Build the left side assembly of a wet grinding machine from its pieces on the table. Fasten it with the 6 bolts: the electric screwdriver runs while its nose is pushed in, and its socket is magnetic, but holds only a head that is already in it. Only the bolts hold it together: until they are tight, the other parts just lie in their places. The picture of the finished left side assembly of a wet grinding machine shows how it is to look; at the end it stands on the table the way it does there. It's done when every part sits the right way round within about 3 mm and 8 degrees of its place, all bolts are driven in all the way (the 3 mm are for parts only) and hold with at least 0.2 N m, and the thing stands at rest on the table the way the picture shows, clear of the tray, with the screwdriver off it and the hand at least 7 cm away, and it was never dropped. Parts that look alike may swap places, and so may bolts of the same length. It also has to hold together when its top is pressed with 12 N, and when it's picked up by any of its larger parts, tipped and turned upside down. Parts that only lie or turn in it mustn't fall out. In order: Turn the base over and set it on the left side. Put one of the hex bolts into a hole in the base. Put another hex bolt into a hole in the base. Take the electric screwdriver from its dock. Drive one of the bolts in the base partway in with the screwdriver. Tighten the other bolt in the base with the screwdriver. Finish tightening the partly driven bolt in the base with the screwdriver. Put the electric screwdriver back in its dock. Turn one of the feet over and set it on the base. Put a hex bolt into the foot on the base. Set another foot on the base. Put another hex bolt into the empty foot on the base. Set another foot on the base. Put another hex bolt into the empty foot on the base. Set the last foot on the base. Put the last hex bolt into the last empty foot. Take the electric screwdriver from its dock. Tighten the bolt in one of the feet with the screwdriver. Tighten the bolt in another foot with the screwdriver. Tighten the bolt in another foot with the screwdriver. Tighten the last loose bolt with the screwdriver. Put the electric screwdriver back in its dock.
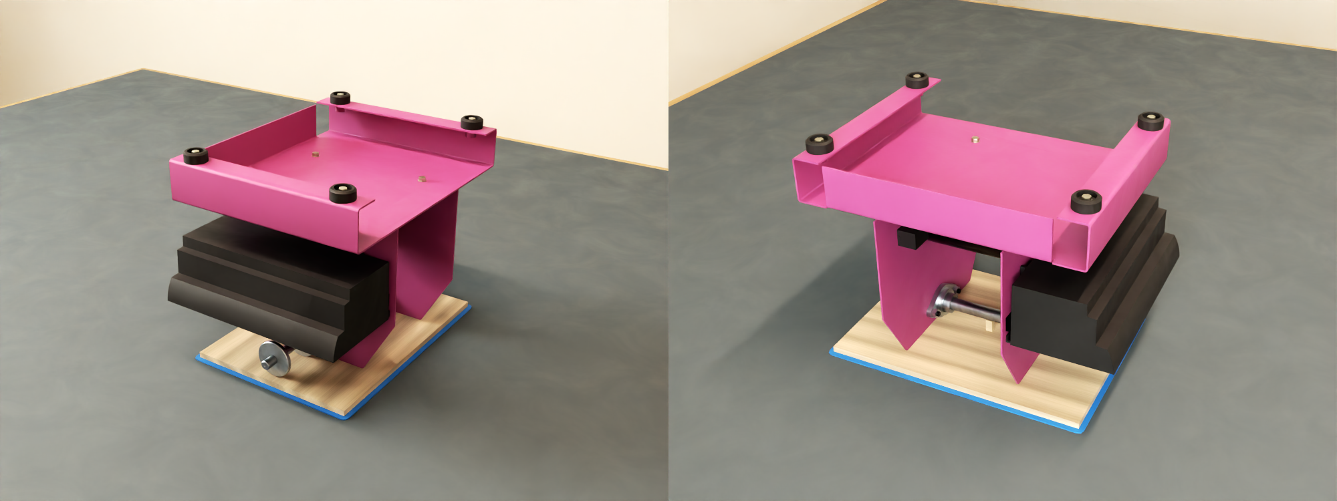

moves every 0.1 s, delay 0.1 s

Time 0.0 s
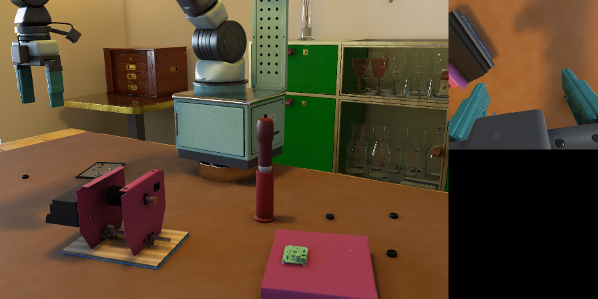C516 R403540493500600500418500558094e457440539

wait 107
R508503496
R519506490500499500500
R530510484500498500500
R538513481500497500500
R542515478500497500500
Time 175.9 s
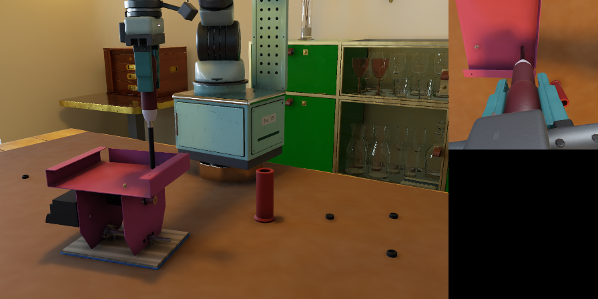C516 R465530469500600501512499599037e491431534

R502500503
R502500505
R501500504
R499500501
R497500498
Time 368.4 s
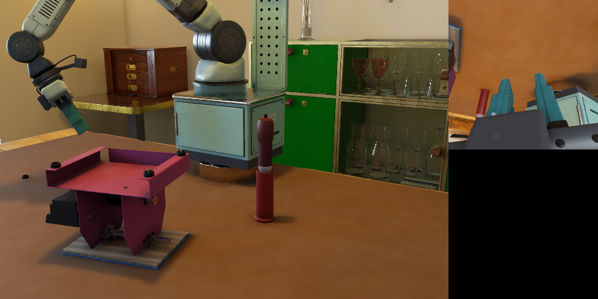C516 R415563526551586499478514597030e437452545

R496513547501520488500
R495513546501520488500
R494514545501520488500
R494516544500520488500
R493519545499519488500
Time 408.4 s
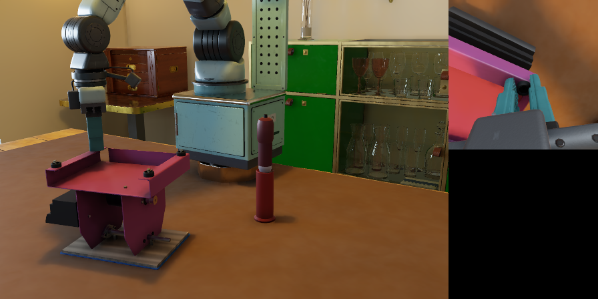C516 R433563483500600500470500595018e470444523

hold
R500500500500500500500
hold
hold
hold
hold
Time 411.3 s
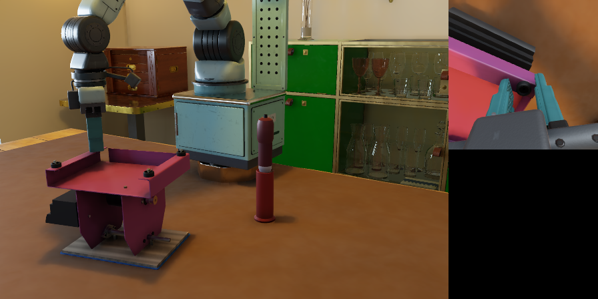C516 R433563483500600500470500595030e470444523

hold
hold
hold
hold
hold
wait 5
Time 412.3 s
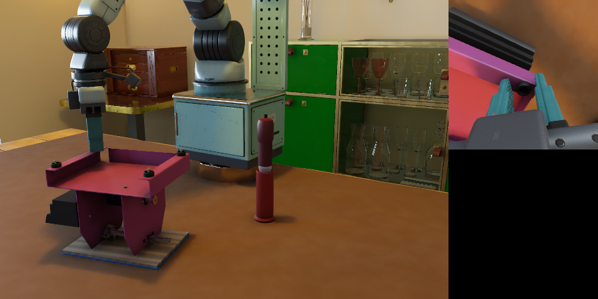C516 R433563483500600500470500595030e470444523

hold
hold
hold
hold
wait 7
R500499500
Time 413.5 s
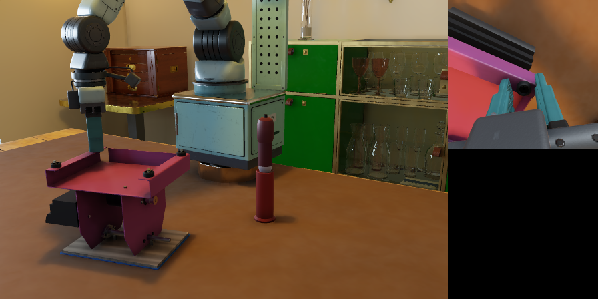C516 R433563483500600500470500595030e470444523

R500490502
R499481507500501500500
R495484521500504500500
R490493536500505500500
R487500544500506500500
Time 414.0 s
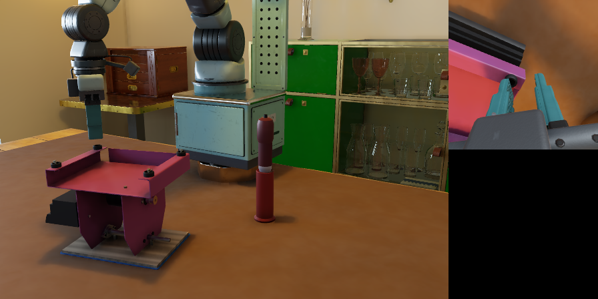C516 R432557488500600500473500596030e472440528

R485503548500506500500
R484504548500507500500
R482505548500507500500
R480508546500507500500
R479512546500508500500
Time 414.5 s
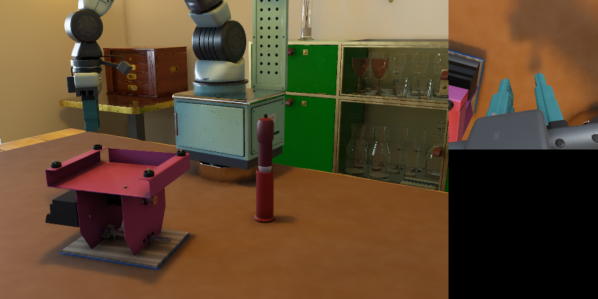C516 R422559515500600499486501599030e466435539

R480514545501508500500
R481515544501508500500
R483518543500508500500
R486522542500508500500
R488526543500508500500
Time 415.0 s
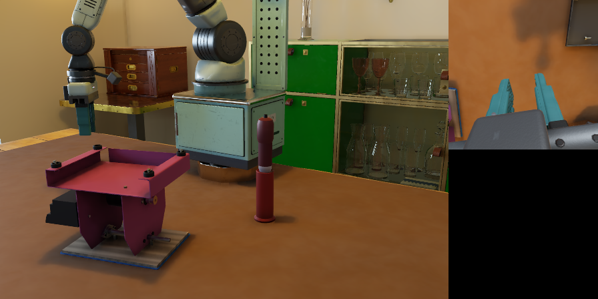C516 R412568540500600500501500600030e453438547

R491529542500508500500
R496530538500507500500
R501532539500507500500
R505534538501507500500
R507535535501506500500
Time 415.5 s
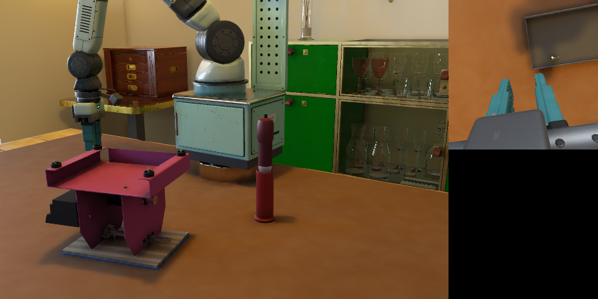C516 R409585562500600500515500599030e436447559

R505532530500505501500
R502528524500504501500
R501523514500503500500
R501517505
R501511501
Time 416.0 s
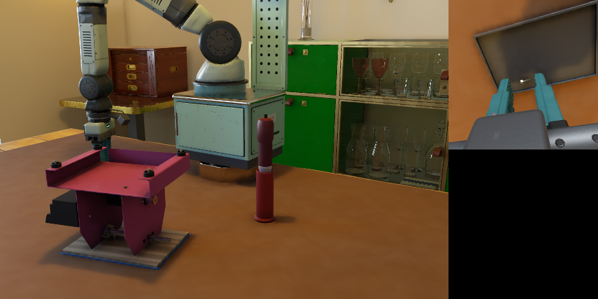C516 R411600574500600500523500597030e423460573

R500505500
hold
hold
R500500500
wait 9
R500500500500500500492
R500501500500497500500
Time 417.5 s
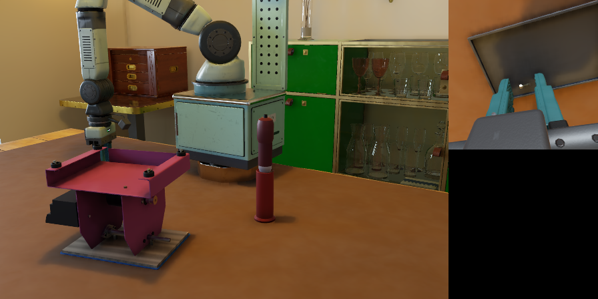C516 R411602575500600500523500597030e421463574

R500502500500492500500
R500504500500491500500
R500505500500494500500
R501505500
R501505499
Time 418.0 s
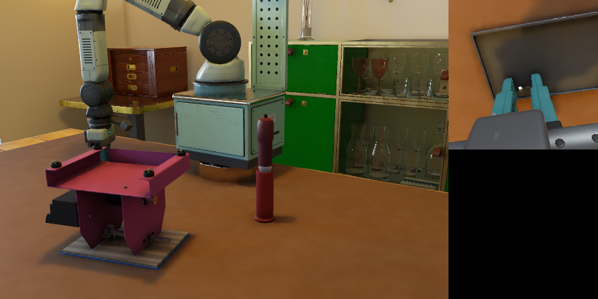C516 R411604575500600500513500599022e420464575

R501504499
hold
R500502500
hold
R500502500
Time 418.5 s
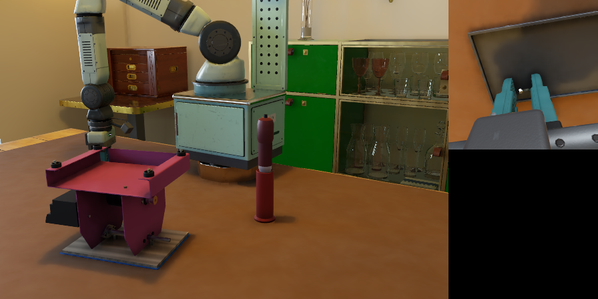C516 R411606574500600500512500599022e419466575

R500500500
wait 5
R500500500500500500490
hold
hold
hold
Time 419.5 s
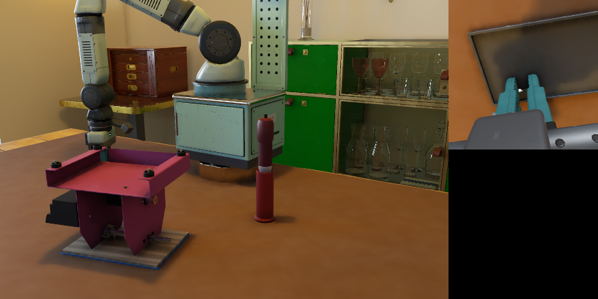C516 R411606574500600500512500599015e419466575

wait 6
R499499499500499500500
R498494499500498500500
R497491500500498500500
R498496501500498500500
R498503501500498500500
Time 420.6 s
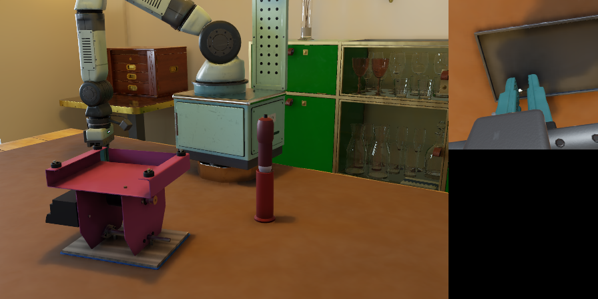C516 R411603574500600500510500600015e420464574

R498506501
R499506501
hold
hold
hold
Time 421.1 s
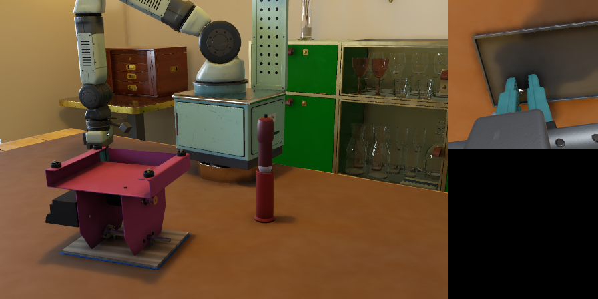C516 R410606575500600500508500600015e419466575

hold
R500500500500500500509
hold
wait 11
R500498500500497498500
R501493499500491494500
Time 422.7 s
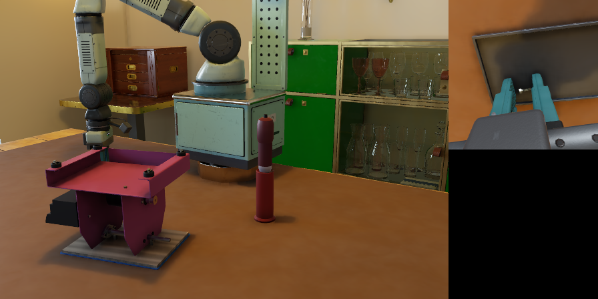C516 R410606575500600500508500600024e419466575

R503491499500485490500
R504492498501480486500
R504495498502478484506
R504496498504476483500
R504496499505476484500
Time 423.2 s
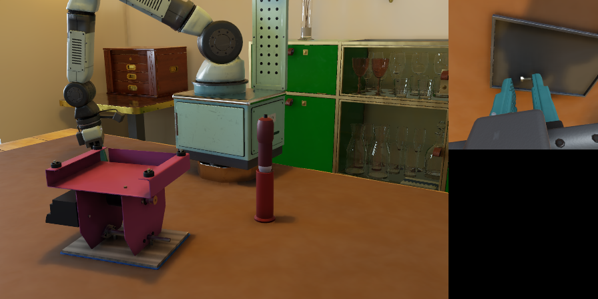C516 R412602574523597506474500597026e420466567

R504496499507477484500
R503495500509477485500
R503495500510477486500
R502496500511476487500
R501496501512476488500
